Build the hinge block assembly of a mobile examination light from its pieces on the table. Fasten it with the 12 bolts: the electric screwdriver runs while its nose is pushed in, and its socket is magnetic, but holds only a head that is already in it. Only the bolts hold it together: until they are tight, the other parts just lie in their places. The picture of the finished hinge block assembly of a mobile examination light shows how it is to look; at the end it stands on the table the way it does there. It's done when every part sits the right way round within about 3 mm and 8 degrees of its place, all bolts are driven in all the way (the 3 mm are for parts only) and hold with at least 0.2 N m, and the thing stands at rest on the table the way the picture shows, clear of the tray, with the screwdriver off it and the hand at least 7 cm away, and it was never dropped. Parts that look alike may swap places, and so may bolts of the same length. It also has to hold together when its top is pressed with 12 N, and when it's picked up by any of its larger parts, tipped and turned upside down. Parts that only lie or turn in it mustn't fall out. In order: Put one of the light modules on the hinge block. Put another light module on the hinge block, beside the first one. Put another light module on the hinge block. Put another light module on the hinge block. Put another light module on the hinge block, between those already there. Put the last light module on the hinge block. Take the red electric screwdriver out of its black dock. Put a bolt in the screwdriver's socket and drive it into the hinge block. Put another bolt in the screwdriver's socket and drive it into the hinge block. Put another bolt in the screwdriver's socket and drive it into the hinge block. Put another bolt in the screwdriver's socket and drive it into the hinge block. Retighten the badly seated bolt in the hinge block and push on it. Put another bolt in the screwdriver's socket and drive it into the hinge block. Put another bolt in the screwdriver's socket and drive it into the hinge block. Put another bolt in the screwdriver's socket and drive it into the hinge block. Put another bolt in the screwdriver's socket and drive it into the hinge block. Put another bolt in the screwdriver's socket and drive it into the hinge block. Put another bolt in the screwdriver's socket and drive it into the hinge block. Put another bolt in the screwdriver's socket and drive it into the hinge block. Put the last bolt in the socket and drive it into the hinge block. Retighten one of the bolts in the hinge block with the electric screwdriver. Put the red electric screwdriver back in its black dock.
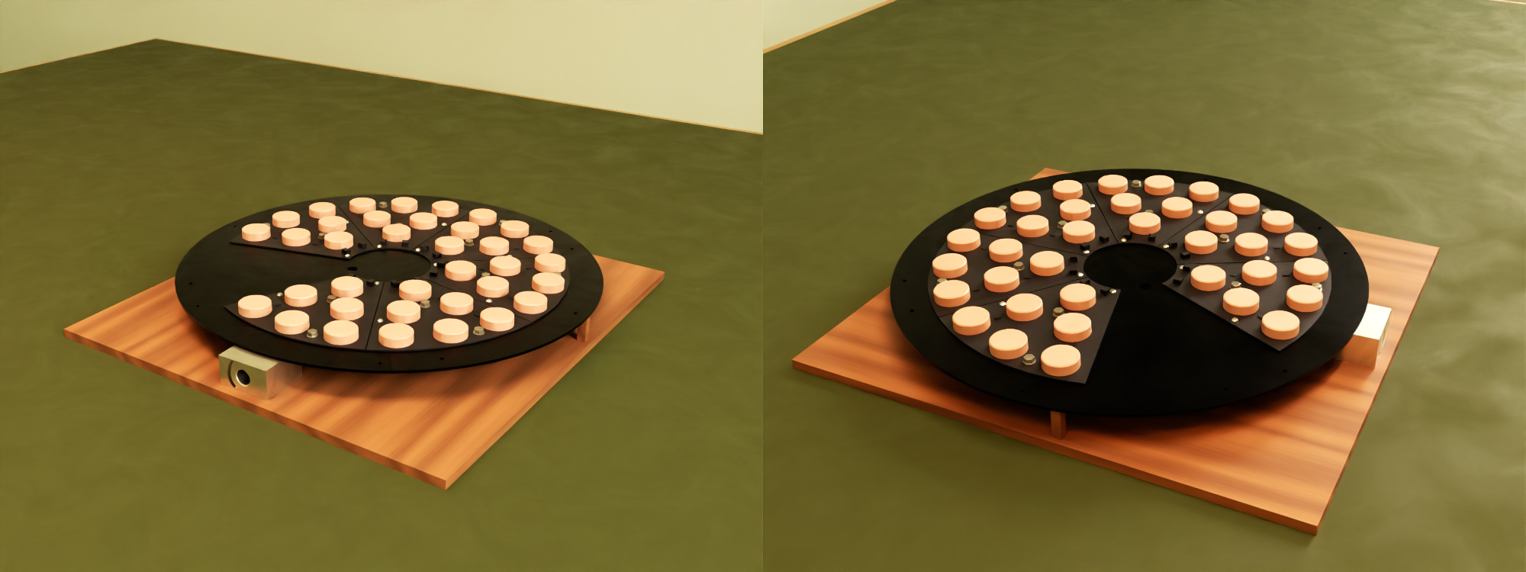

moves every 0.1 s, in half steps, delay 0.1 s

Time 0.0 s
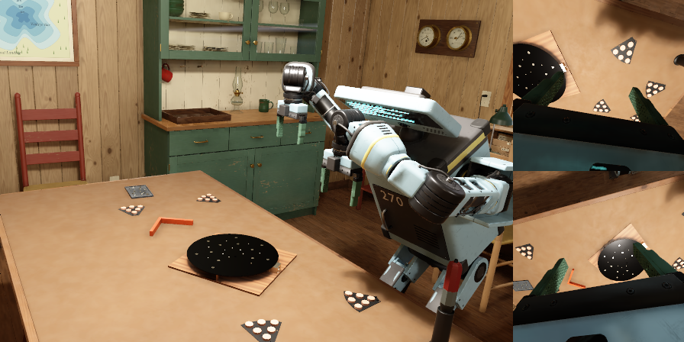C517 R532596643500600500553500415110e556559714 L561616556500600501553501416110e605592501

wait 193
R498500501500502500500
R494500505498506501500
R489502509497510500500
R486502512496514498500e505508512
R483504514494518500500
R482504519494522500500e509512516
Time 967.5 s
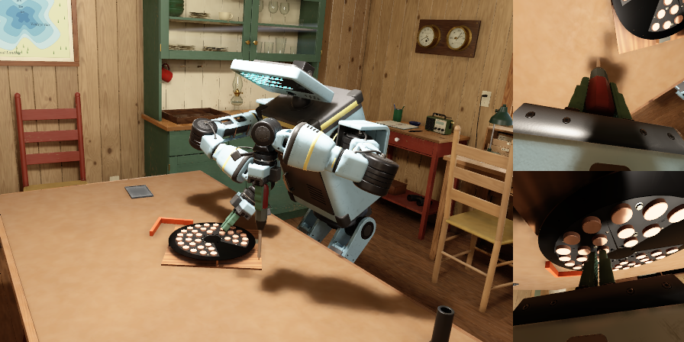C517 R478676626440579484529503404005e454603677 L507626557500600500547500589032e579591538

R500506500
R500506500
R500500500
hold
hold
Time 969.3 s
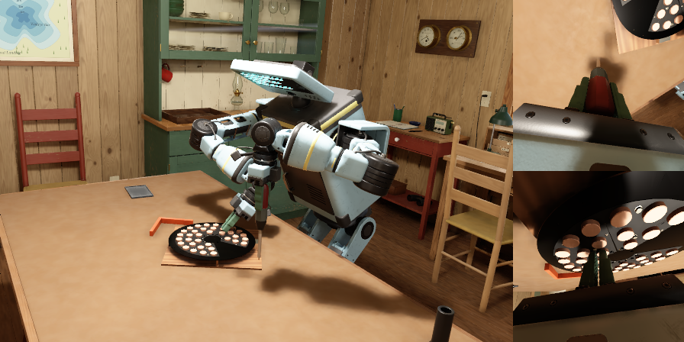C517 R479676626441579484529502404005e454603677 L507626557500600500547500589032e579591538

hold
hold
hold
hold
hold
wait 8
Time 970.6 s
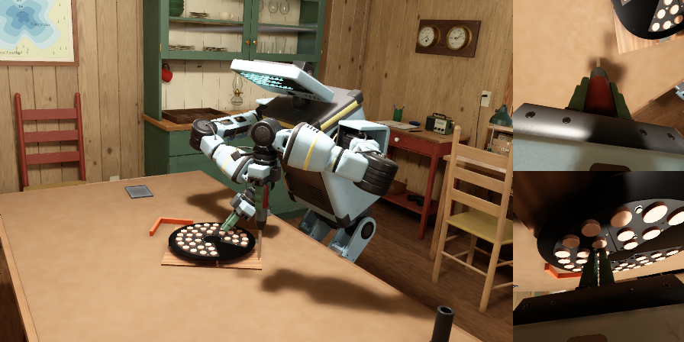C517 R479676626441579484529502404005e454603677 L507626557500600500547500589032e579591538

hold
hold
R501500502500496500500
R501498502498492501500
R501498502498490501500
R500498500498490501500
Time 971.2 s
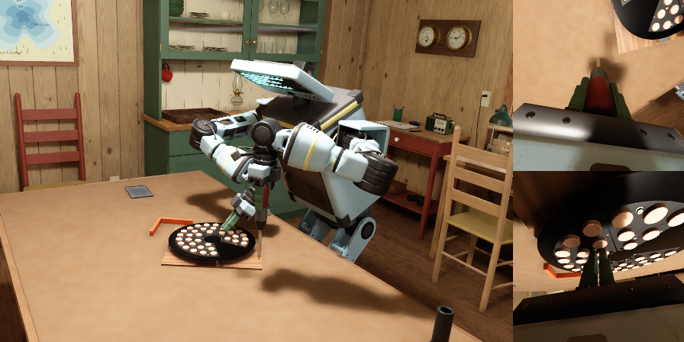C517 R479676626441578481533502406005e453602678 L507626557500600500547500589032e579591538

R500498500498490501500
R500498500498494501500
hold
hold
hold
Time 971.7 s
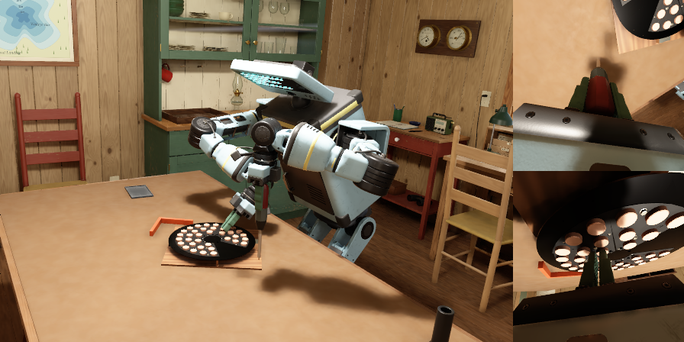C517 R479676626441578477538501408005e453601678 L507626557500600500547500589032e579591538

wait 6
R500502500
hold
R500502500
R500502500
R500504500
hold
R500500500
hold
hold
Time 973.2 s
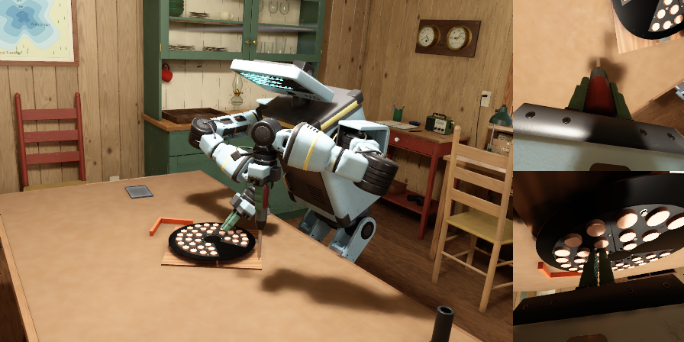C517 R479676626441578477538502408005e453602678 L507626557500600500547500589032e579591538

hold
hold
hold
hold
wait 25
R502498499500502500500
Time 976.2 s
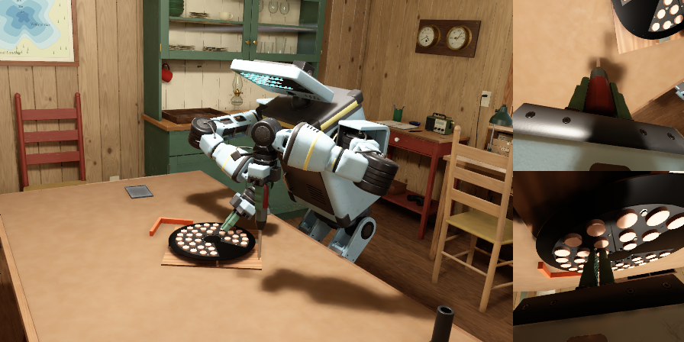C517 R479676626441578477538502408005e453601678 L507626557500600500547500589032e579591538

hold
R502498499499502498500
hold
R500500500500500500500
hold
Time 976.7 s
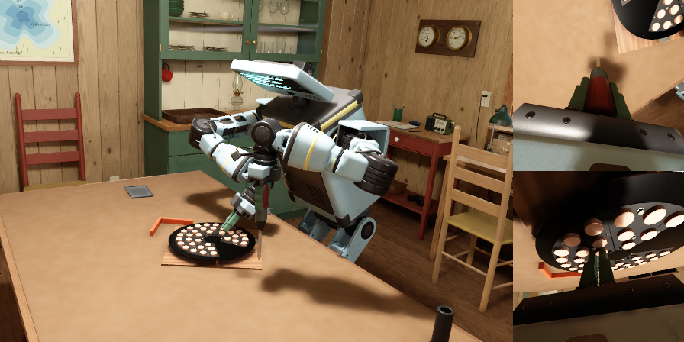C517 R479676626441578478537501407005e453602678 L507626557500600500547500589032e579591538

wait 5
R500502500
hold
R500504500
R500504500
R500504500
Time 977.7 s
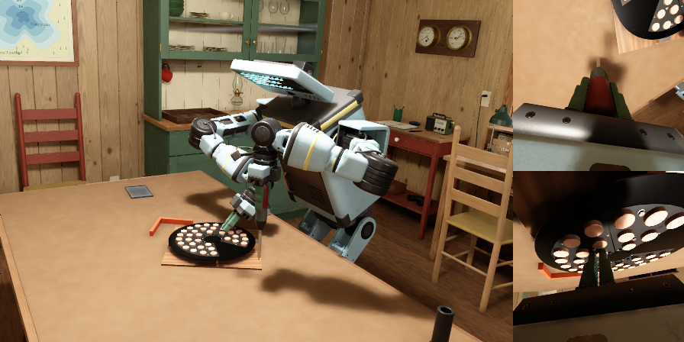C517 R479677625441578478537501407005e453602678 L507626557500600500547500589032e579591538

R502504499
R502504499
hold
R498500501
hold
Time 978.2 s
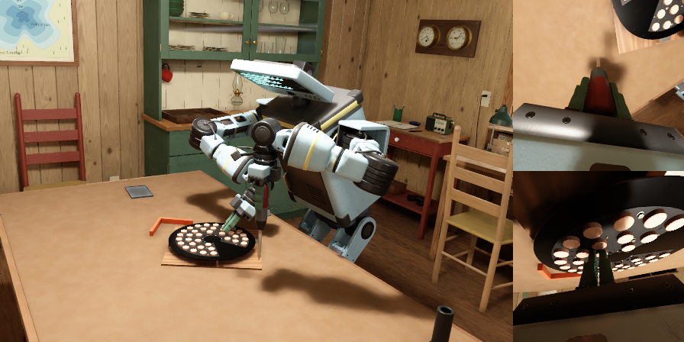C517 R479677625441578477537501407005e454602678 L507626557500600500547500589032e579591538

hold
hold
hold
hold
hold
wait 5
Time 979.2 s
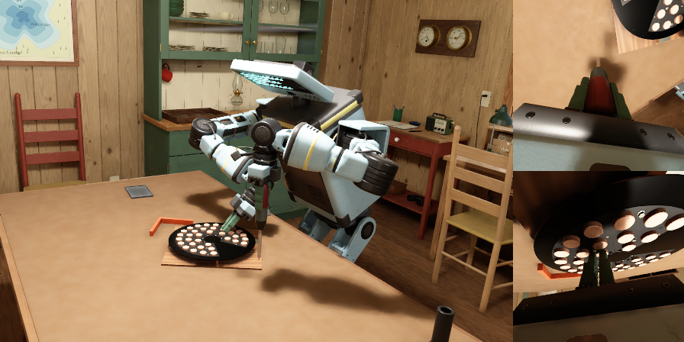C517 R479677625441578478537501407005e453602678 L507626557500600500547500589032e579591538

hold
hold
hold
hold
hold
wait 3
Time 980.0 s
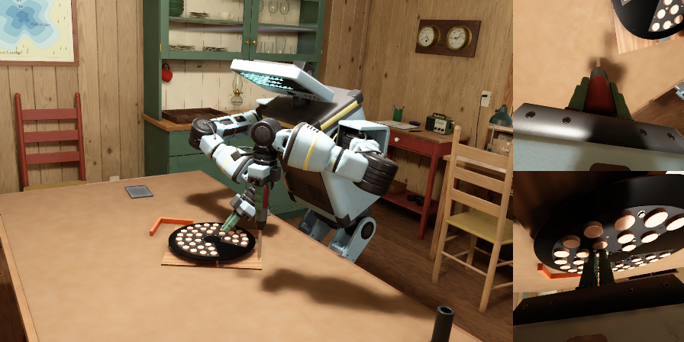C517 R479677625441578478537501407005e453602678 L507626557500600500547500589032e579591538

hold
hold
hold
hold
hold
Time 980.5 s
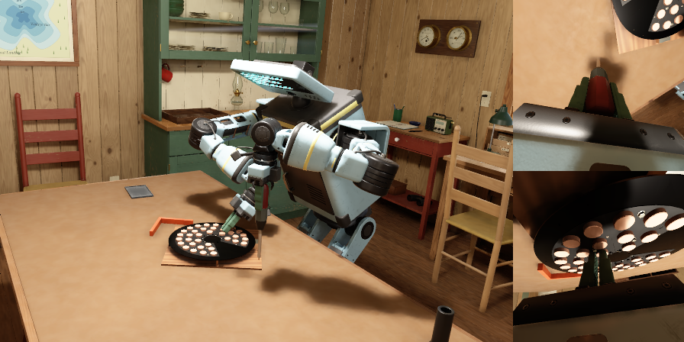C517 R479677625441578478537501407005e453602678 L507626557500600500547500589032e579591538

hold
hold
hold
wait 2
R500502500
R500504500
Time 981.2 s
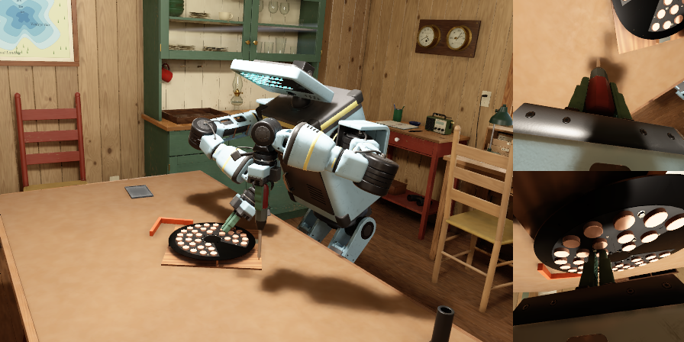C517 R479677625441578478537501407005e453602678 L507626557500600500547500589032e579591538

R500506500
R497508500
R497510500
R497512500
hold
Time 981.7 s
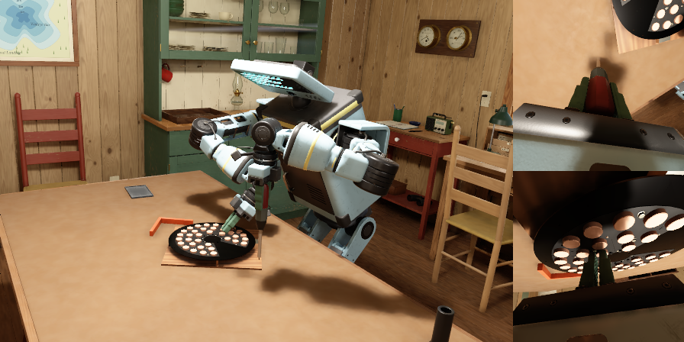C517 R479677625441577477537501407005e454602678 L508626557500600500547500588032e579591538

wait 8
R497514500
R497516500
R496520498
R496522498
R496524498
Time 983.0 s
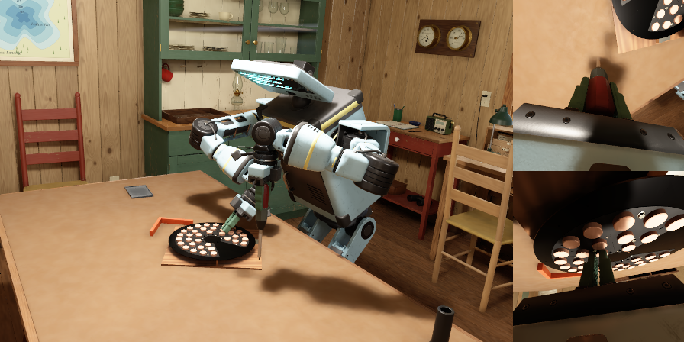C517 R479677625440577477537501407005e454603677 L508626557500600500547500588032e579591538

hold
R496526498
hold
hold
hold
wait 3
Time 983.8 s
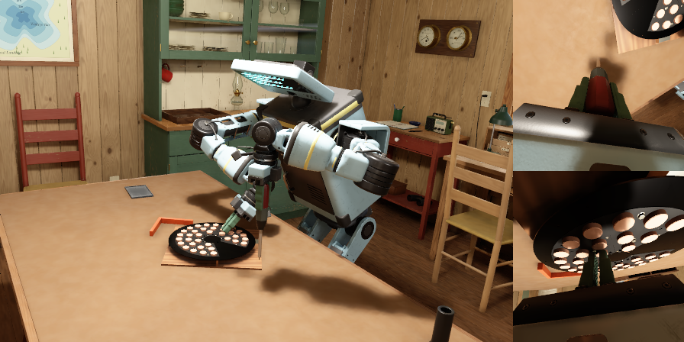C517 R479677625440577477537502407006e454603677 L508626557500600500547500589032e579591538

hold
R495528497
hold
R493532498
R493534498
hold
R493536498
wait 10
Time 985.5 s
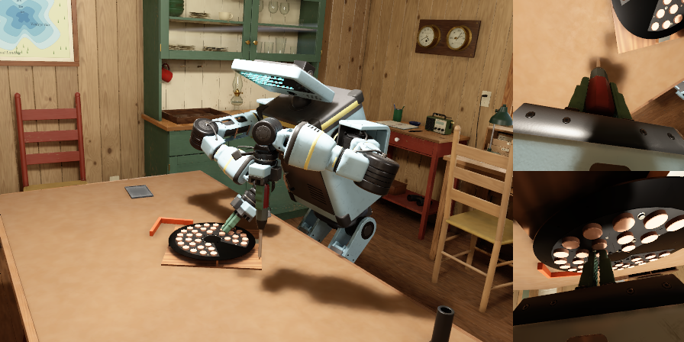C517 R479677625439576477537502407006e454603677 L508626557500600500547500589032e579591538

hold
hold
hold
hold
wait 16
R493538498
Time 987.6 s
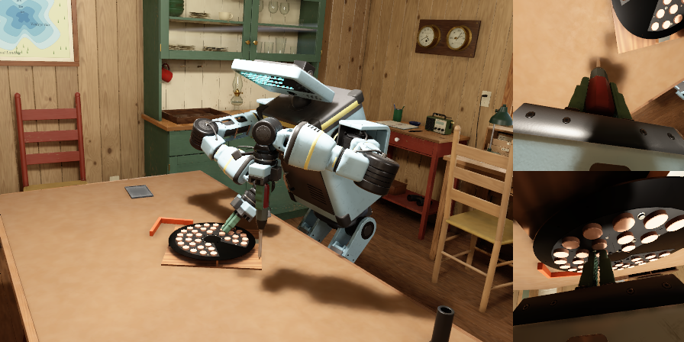C517 R479677625439576477537502407006e454603677 L508626557500600500547500589032e579591538

hold
R494540500
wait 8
R496540498502492493500
R496540498502486496500
R496540498502488496500
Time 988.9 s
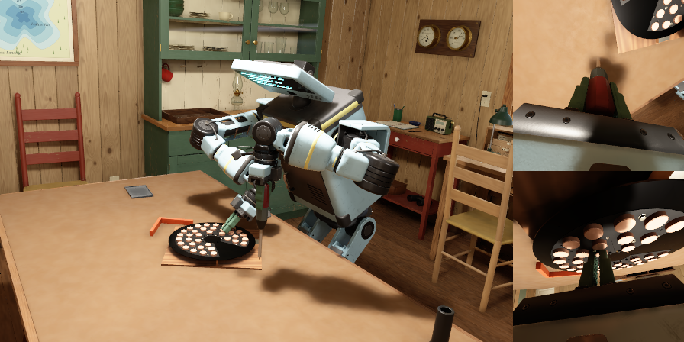C517 R479677625439575474541502409006e454602677 L508626557500600500547500588032e579591538

hold
hold
hold
hold
hold
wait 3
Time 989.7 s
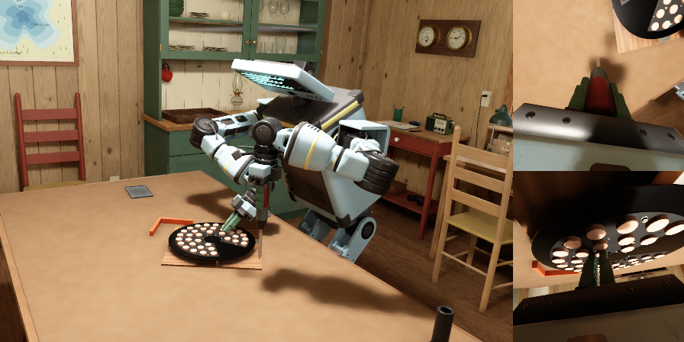C517 R479677625439575473543502410006e454602677 L508626557500600500547500589032e579591538

R494540500502496493500
R496540498502488493500
R496540498502486493500
hold
hold
hold
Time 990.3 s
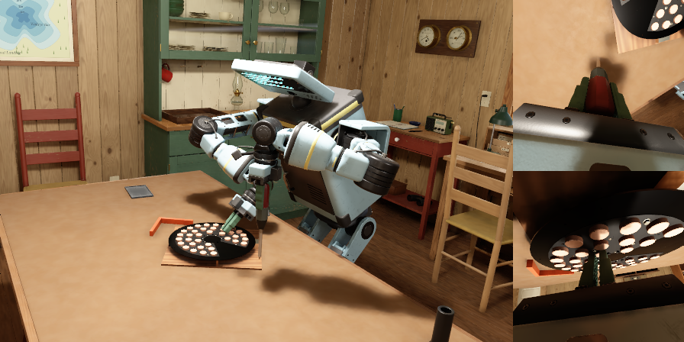C517 R479677625441574468549502413006e453601678 L508626557500600500547500589032e579591538

hold
hold
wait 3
R496540498503496495500
R496540498502488496500
R496540498502486496500
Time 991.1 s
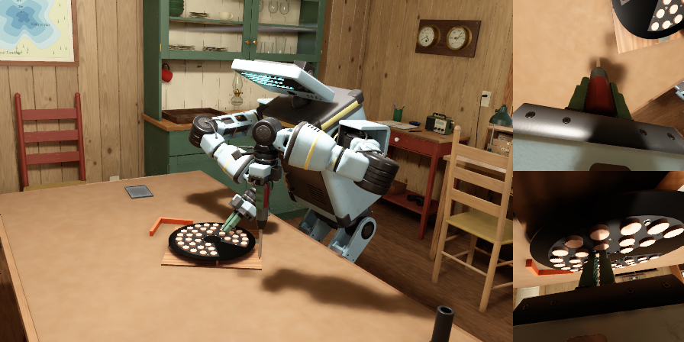C517 R479677625441573466552503415006e453600678 L508626557500600500547500589032e579591538

hold
hold
hold
hold
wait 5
R495536497
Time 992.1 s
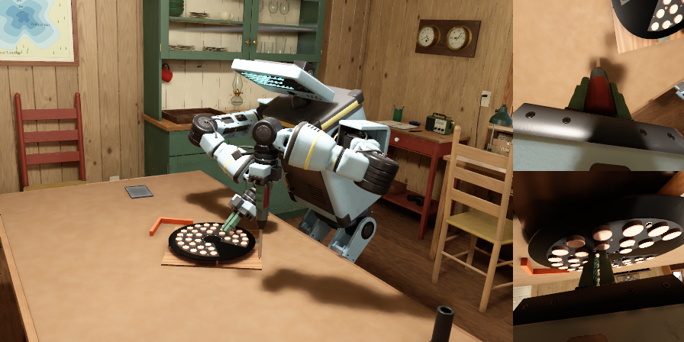C517 R479677625441573464555503416006e453600678 L508626557500600500547500589032e579591538

R496534498
R494528500
R496522498
R497516500
R498510501
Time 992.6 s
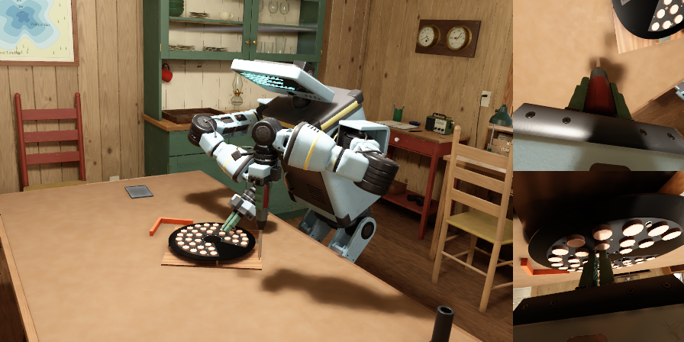C517 R479677625443574465555503416005e452599679 L508626557500600500547500589032e579591538

R498506501
R500500503
R500492503502504496500
R498488501502510496500
R498486501502518496500
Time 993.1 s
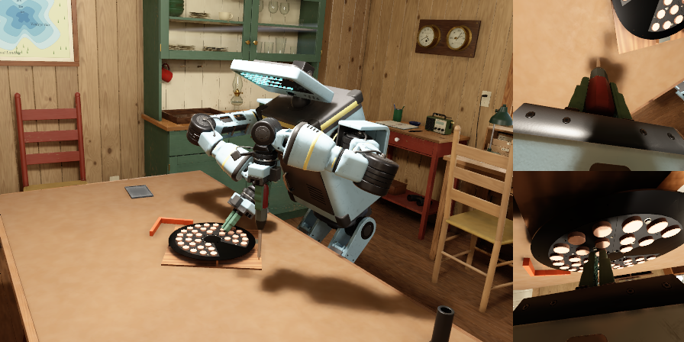C517 R479675625444576467552502415005e452598680 L507626557500600500547500589032e579591538

R498488501500524494500
R498488501500526494500
R498488501502526496500
R498490501502520496500
R500494500500514497500
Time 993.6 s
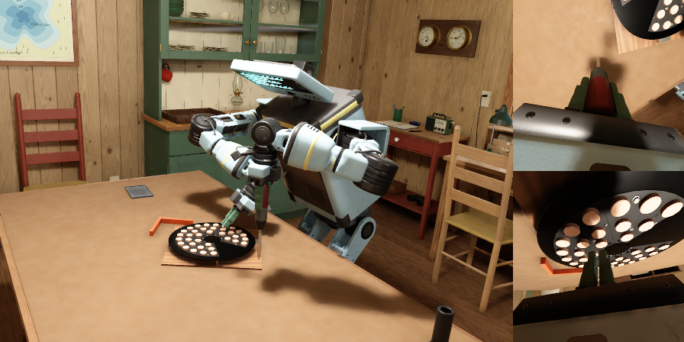C517 R479672626441579481532501405005e453599678 L507626557500600500547500589032e579591538

R500498500500508500500
R501500502
hold
hold
hold
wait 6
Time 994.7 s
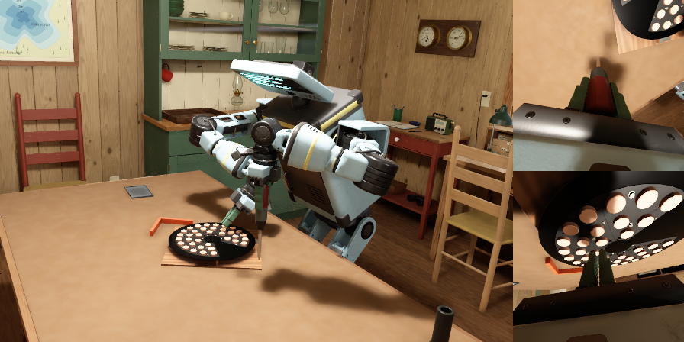C517 R479671626441579483529501404005e453600678 L507626557500600500547500589032e579591538

hold
hold
hold
hold
hold
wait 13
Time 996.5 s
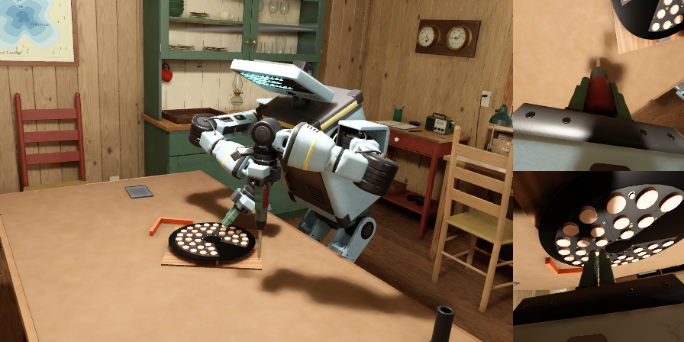C517 R479671626441579483529501404005e453600678 L507626557500600500547500589032e579591538

hold
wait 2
R500498500 L498498510
R500494500 L494498521
R500484500 L489500539
R498472501497500497503 L483500557
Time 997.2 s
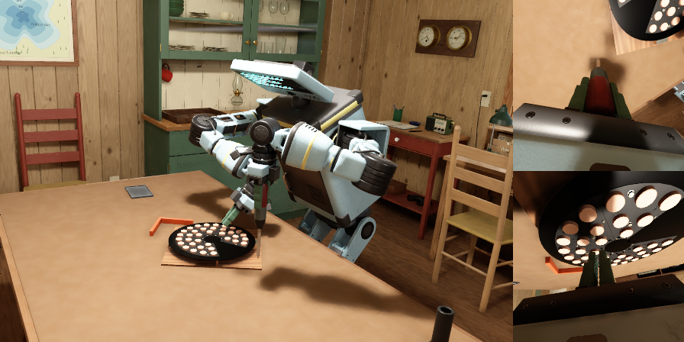C517 R479670626441579483529501404005e453599678 L506627561500600500546500589032e576591538

R498464507489504491500 L476500576
R495464512481510485504 L471500589
R493472519469516474500 L469500596
R491482524458520465503 L471500594e431490521
R490492528453522456500 L472502596
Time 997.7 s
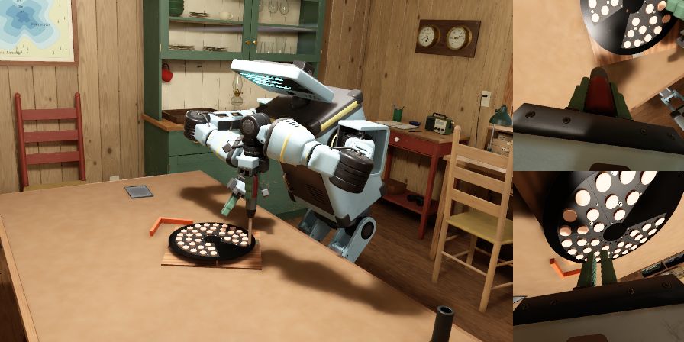C517 R477661630454584470515474405012e444597693 L499627585500600500547500589032e560590542

R489498530454524450503 L474502595
R491498532457526447500 L474504595
R489494530458526446503 L472500593e426490540
R489494530460524442500 L471500594
R491496532462522441503 L471500597
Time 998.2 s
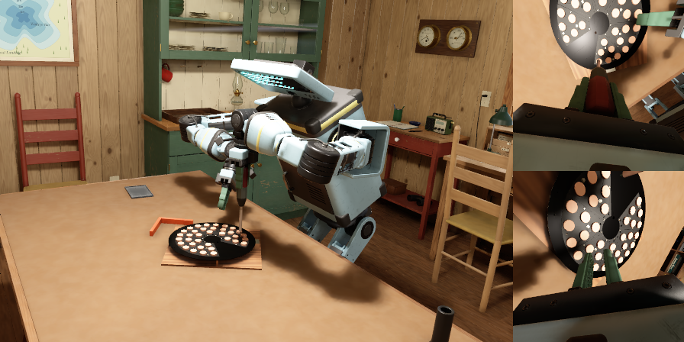C517 R474660638486580442471441425018e438609733 L491628611500600500546500589032e539588553

R491494532466522440500 L472502596
R489492530469520437500 L474504592
R491492532470518436500e534498609 L478510578
R491492535472516434506 L480516565e460498545
R493490525479510449500 L487514540
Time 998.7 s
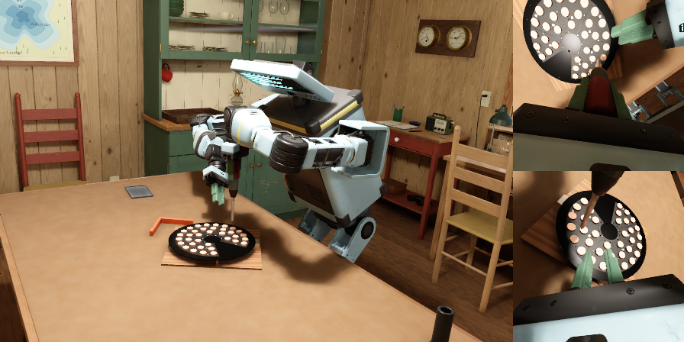C517 R472658647516559421425455451027e447611765 L485631635501600499546500589032e522588569

R492492515487506466500 L495508518
R496498511493504474500 L500512506
R497494508493504477500 L498506504
R496496511493504477500 L498506504
R496496511493502477505e514520522 L500506506
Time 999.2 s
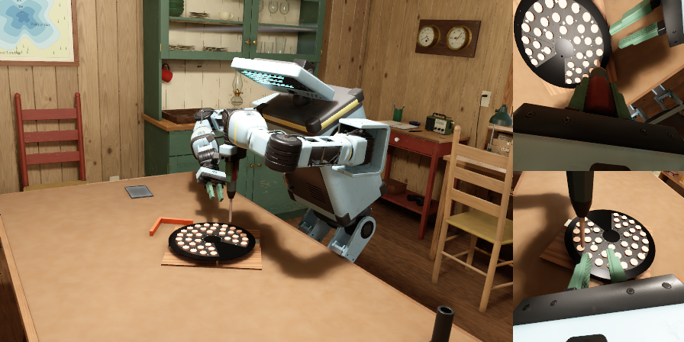C517 R470657651526545415413473459027e450607771 L483634638500600500547500589032e520589571

R495496512492502475500 L498506504
R495496515492502470500 L498506501
R496492517490502467500 L500504500
R495492515491502468500 L502506499
R495492512493500477500
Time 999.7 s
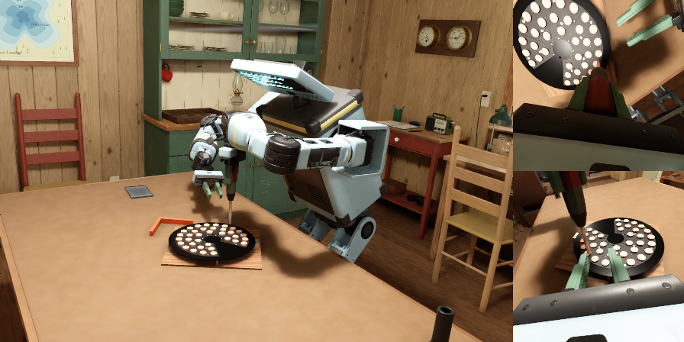C517 R469655655534530411407494462032e457617778 L483636638500600500547500589032e520591571

R498496507495500486503
hold
R500498500499500498495
hold
hold
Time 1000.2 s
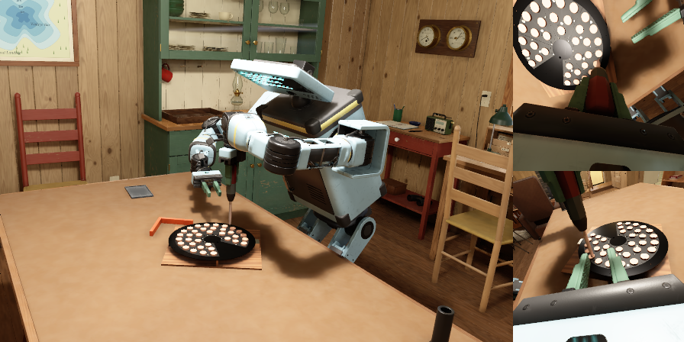C517 R468655656536526410407500462030e458618779 L483636638500600500547500589032e520591571

hold
hold
hold
hold
hold
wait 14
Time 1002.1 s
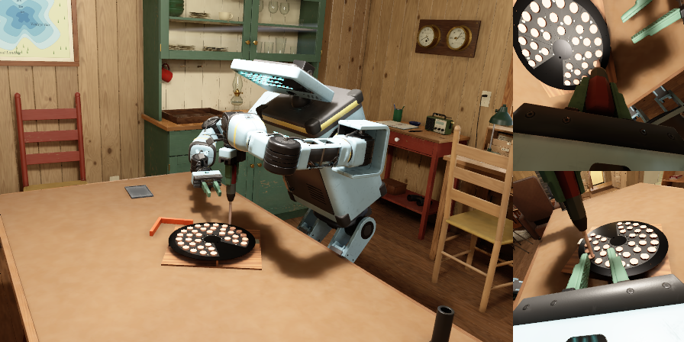C517 R468655656536526410407500462030e458618779 L483636638500600500547500589032e520591571

hold
hold
hold
hold
hold
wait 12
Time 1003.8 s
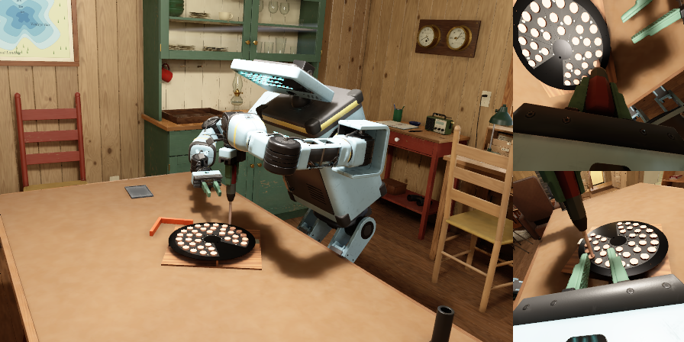C517 R468655656536526410407500462030e458618779 L483636638500600500547500589032e520591571

L500502503
L500506503
L501508502
L501506502
L501506502
L500506500
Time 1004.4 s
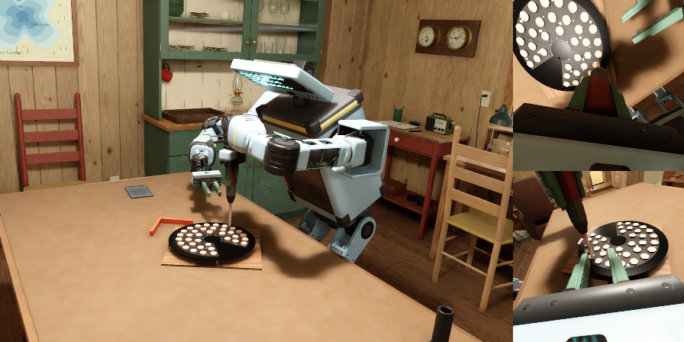C517 R468655656536526410407500462030e458618779 L483638639500600499546500589032e520592572

L500498500
hold
hold
hold
hold
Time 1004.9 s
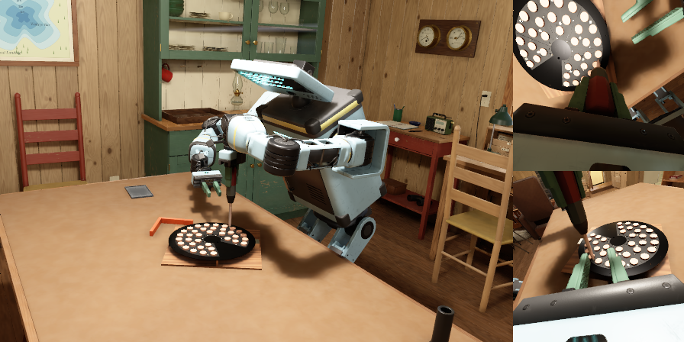C517 R468655656536526410407500462030e458618779 L483638639500600500547500589032e520592571

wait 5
L498498501501500502500
hold
L500498503
L498500504
hold
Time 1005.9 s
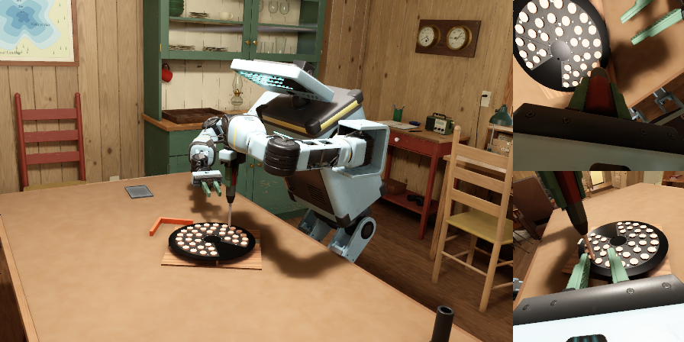C517 R468655656536526410407500462030e458618779 L483638639500600499546501589032e519592572

L498500501
L502500499
L503500497
L502500499
L502500499
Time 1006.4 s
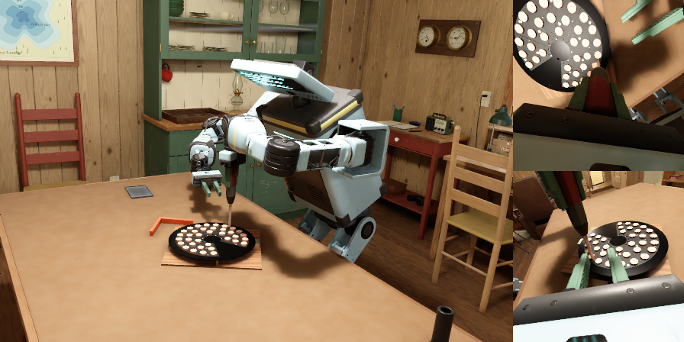C517 R468655656536526410407500462030e458618779 L483639639500600500547500589032e520592571

hold
hold
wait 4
L500502500
L498506501
L498508501
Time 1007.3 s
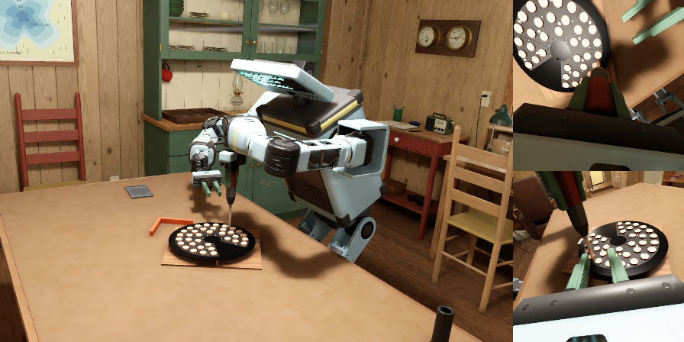C517 R468655656536526410407500462030e458618779 L483640639500600500546500589032e520593571

L498512501
L500512500
hold
hold
hold
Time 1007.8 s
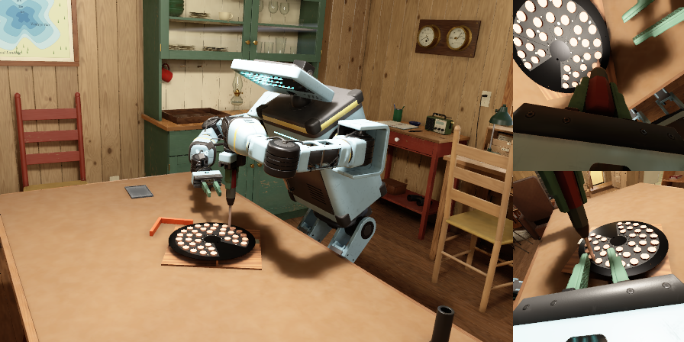C517 R468655656536526410407500462030e458618779 L483640639500600500546500589032e520593571

hold
L500508500
hold
hold
L500508500
